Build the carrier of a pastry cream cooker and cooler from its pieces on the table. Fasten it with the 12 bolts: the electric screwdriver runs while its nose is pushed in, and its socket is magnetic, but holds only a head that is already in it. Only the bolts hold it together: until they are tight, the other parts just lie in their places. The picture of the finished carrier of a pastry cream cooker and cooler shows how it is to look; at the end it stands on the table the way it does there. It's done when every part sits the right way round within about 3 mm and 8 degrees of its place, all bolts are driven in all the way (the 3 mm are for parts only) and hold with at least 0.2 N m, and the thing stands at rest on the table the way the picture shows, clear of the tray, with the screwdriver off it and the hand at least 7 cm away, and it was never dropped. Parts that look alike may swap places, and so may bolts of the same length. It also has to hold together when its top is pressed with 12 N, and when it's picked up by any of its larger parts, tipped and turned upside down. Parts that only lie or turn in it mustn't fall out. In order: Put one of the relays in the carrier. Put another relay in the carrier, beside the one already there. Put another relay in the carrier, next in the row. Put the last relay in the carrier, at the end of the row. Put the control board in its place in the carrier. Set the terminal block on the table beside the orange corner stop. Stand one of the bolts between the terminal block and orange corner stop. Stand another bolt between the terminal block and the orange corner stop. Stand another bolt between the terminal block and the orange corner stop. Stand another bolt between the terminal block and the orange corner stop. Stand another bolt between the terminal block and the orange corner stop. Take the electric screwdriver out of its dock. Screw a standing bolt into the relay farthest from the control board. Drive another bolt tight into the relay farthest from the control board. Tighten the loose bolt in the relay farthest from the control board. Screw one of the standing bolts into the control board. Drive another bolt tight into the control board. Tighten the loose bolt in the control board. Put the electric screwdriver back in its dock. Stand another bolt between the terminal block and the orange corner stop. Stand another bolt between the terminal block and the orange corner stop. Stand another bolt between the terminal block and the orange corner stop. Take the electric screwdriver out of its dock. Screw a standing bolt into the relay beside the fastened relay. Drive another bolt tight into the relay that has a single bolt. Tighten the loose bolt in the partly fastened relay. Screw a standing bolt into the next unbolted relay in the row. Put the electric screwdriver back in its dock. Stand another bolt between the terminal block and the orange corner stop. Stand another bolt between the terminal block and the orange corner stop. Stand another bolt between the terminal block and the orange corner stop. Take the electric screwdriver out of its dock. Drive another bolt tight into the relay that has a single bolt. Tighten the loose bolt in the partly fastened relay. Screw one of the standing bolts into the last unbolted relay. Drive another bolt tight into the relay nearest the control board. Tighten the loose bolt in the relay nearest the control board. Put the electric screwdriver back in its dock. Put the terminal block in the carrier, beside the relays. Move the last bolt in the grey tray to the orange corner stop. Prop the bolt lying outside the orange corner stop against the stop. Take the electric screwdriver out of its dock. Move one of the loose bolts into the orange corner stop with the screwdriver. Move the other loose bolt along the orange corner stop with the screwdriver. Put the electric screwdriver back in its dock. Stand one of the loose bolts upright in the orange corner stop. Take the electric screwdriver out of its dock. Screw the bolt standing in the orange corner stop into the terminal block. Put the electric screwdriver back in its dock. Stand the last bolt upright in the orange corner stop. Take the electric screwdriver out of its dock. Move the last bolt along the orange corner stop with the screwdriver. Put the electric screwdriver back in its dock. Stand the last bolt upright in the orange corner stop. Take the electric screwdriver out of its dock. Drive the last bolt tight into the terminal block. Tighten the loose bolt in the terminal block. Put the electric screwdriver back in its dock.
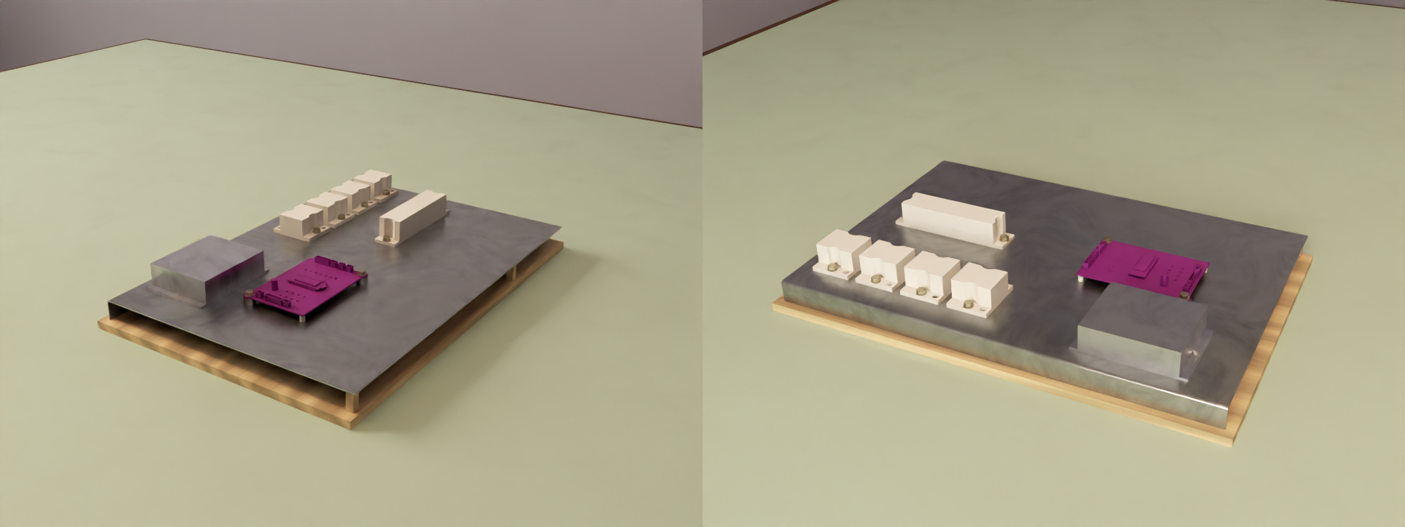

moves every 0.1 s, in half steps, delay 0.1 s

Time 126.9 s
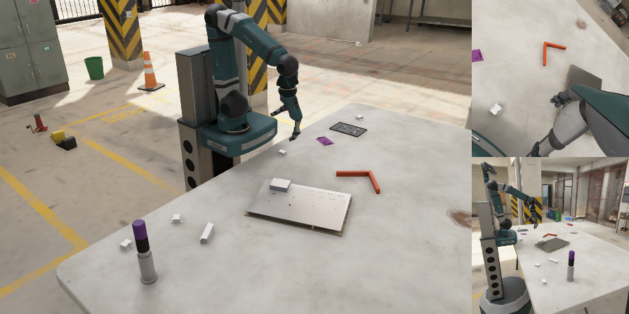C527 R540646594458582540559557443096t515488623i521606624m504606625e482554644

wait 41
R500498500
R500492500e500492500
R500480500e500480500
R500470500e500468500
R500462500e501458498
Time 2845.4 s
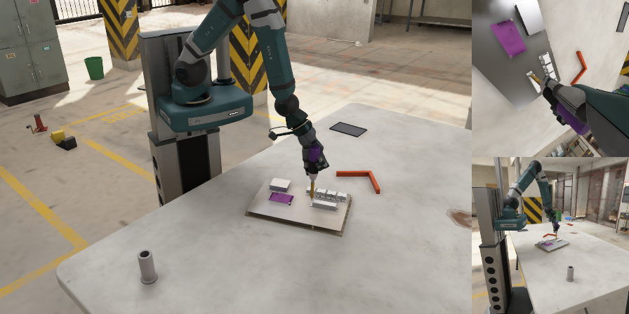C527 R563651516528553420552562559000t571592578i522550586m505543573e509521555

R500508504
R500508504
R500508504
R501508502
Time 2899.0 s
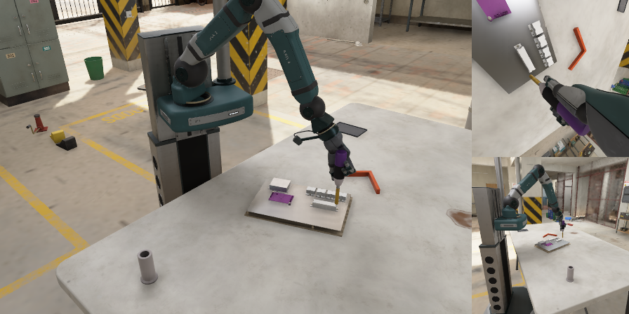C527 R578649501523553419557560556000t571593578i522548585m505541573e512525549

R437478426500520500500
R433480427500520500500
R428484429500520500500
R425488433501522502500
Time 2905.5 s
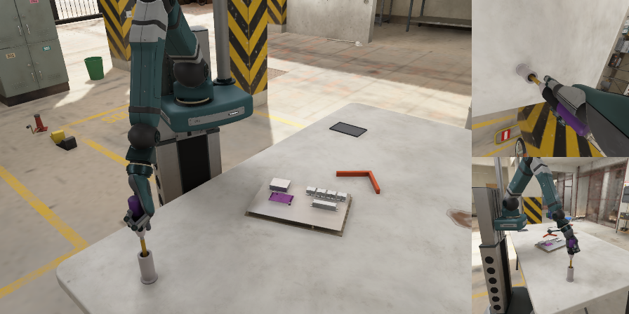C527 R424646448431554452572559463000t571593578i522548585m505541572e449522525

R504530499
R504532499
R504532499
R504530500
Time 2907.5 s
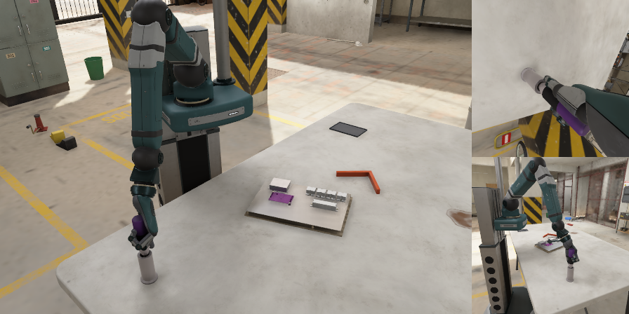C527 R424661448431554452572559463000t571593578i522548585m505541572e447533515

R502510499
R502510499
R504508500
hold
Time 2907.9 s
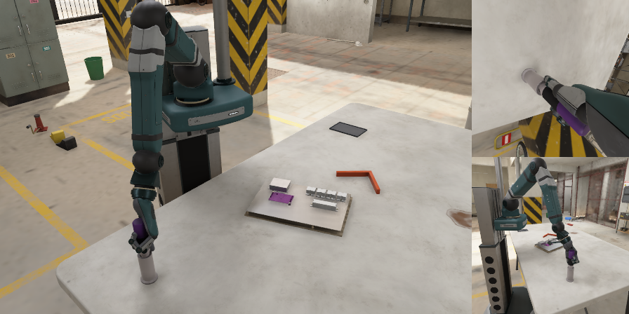C527 R424663447431554452572559463000t571593578i522548585m505541572e447534514

R500498500500500500500
R499498503i500498493
hold
hold
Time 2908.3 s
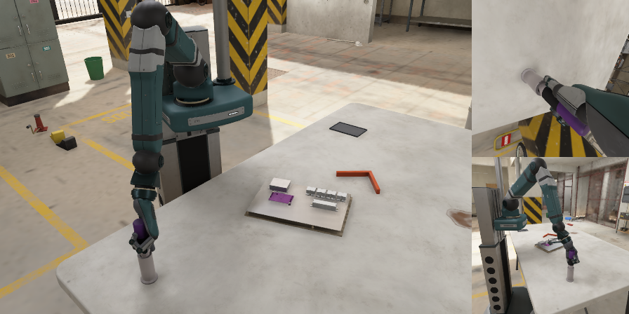C527 R425663447431554452572559464000t571593578i522547585m505541572e447534515

hold
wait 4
Rt497500502i500499497m500502494
Rt510480514i500506514m500503507
Rt509444530i500537531m500522532
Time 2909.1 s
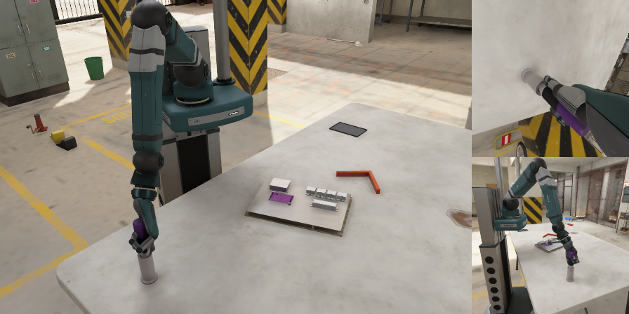C527 R425663447431554452572559463000t571593578i522547585m505541572e447534515

Rt487410539i501570526m500562542
R495504498t449392526i500574508m499578530
Rt439418504i499550492m499571505
Rt454456493
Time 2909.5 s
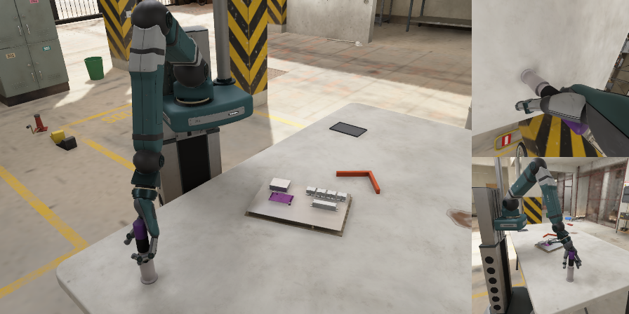C527 R425663447431554452572559463072t564513618i522608617m505591616e447534515

Rt477480489i499507496
Rt489492493
hold
Rt498498496
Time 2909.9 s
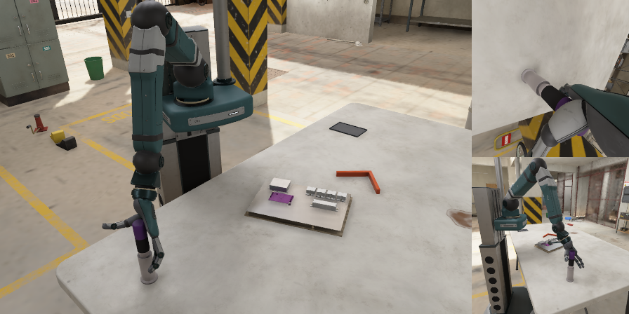C527 R425663447431554452572559463096t518465609i521630607m504630608e447534514

Rt501498495
R506494504t499499496
R513488510
R517486515500498500500t499500499
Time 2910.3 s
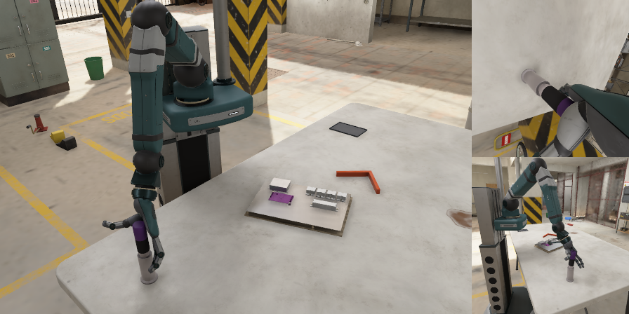C527 R425662448431554452572559463096t515464606i521630607m504630608e448533515

R518486514500496500500t501499500
R526480518501494502500
R536474527500492500500
R542468531500492500500
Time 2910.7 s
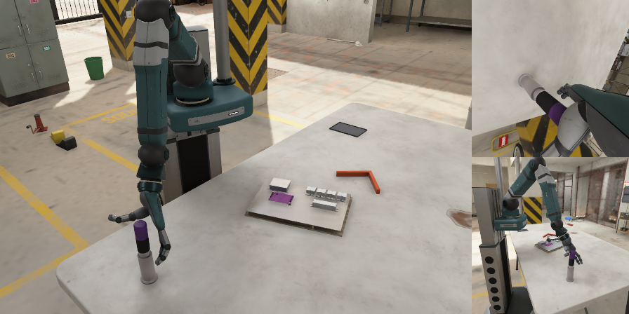C527 R431658452433554449573559466096t515464606i521630607m504630608e451528519

R543466533500492500500
R543466533500490500500
R540466532500490500500
R536472527500492500500
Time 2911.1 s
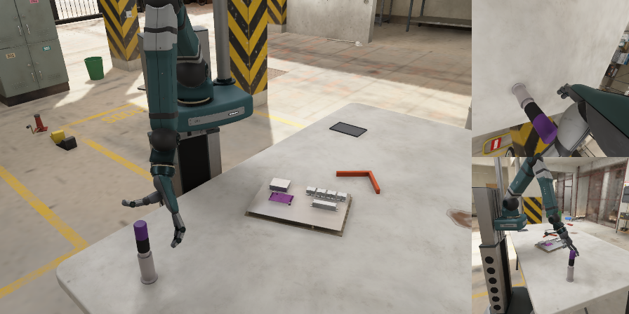C527 R439652458436554445575559470096t515464606i521630607m504630608e455522525

R529480519500494500500
R517488511
hold
hold
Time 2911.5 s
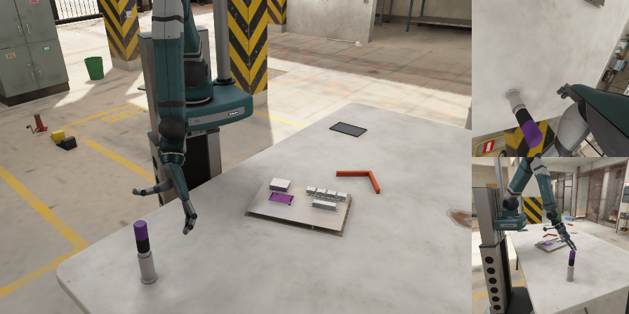C527 R445647462439554442576559474096t515464606i521630607m504630608e458517530

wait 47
E503501
E519509
E548522
E582537
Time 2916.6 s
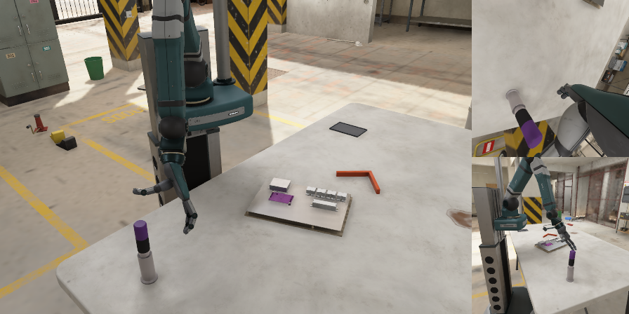C527 R445647462439554442576559474096t515464606i521630607m504630608e458518530

E612550
E631558
E637560
E627556
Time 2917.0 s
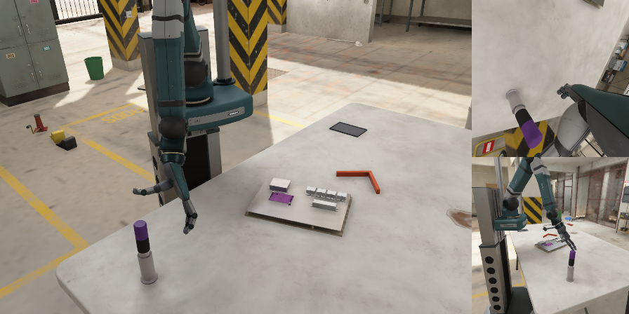C527 R445647462439554442576559474096t515464606i521630607m504630608e458518530

E604546
E569531
hold
hold
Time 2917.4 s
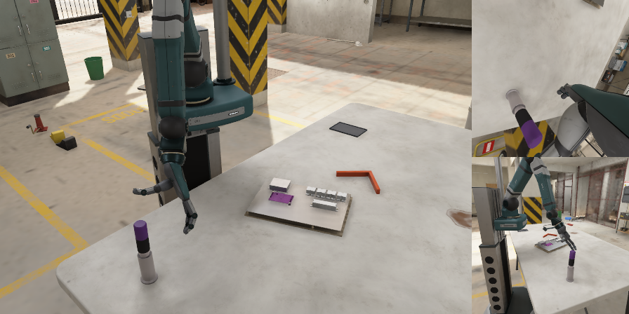C527 R445647462439554442576559474096t515464606i521630607m504630608e458518530

hold
hold
hold
hold
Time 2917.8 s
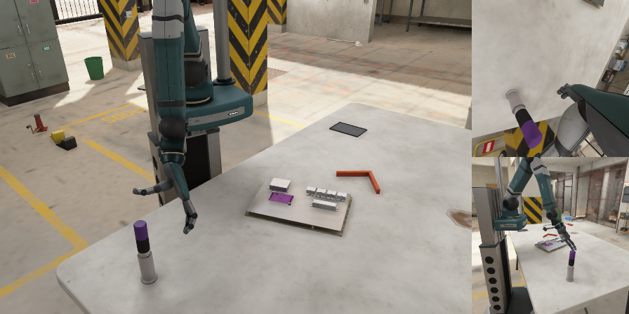C527 R445647462439554442576559474096t515464606i521630607m504630608e458518530

hold
hold
hold
hold
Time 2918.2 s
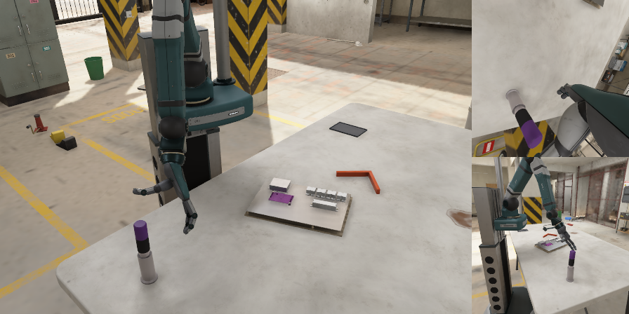C527 R445647462439554442576559474096t515464606i521630607m504630608e458518530

hold
hold
hold
hold
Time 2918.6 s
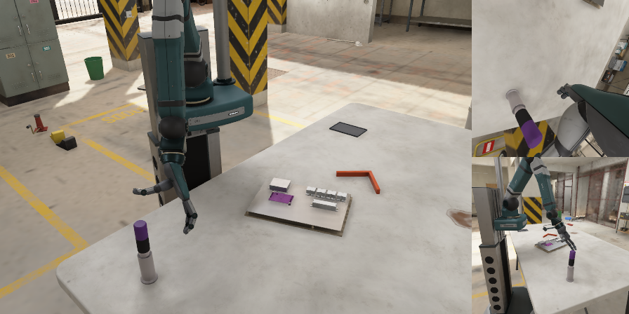C527 R445647462439554442576559474096t515464606i521630607m504630608e458518530

done
